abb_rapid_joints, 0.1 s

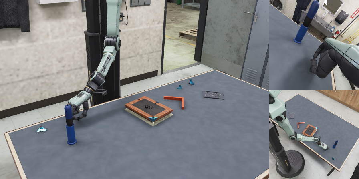R joints 46 7 67 -45 -37 66, 416 -464 32, 10 -24 -96, 11 -96 25, 2, tips 22 39 128, 24 68 131, 8 53 78, -14 51 70. Torso joints 794. Base. Camera 1615 -898 836, -74 51 -44, 56 83 1
MoveAbsJ [46.3,6.9,67.4,-45.5,-36.6,65.9], vmax, fine, tool0;
g_MoveTo 2.5;
Set_thumb [22.2,39.1,128.0];
Set_index [24.4,68.1,130.8];
Set_middle [8.4,53.2,78.4];
Set_ring [-13.6,50.7,69.7];
Set_torso [793.5];
Set_base [0.0,0.0,0.0];

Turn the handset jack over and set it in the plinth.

MoveAbsJ [45.0,7.2,66.7,-49.9,-36.7,61.7], vmax, fine, tool0;
g_MoveTo 0.0;
Set_thumb [22.4,42.4,126.3];
Set_index [24.6,64.7,129.3];
Set_middle [8.4,53.2,78.2];
Set_ring [-13.5,50.5,69.5];
Set_base [-0.1,0.0,0.0];
